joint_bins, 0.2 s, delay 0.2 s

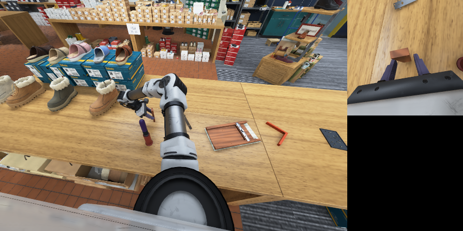R joints -7 100 -125 78 -90 90 -28, 744 246 66, 20 -56 -81, -94 -34 0, 45. Torso joints 662. Base. Head 9 50. Camera 246 12 689, 64 10 -77, 16 -99 0

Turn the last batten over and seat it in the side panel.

154 125 143 140 136 104 114 105 127 128 128 128 128 128
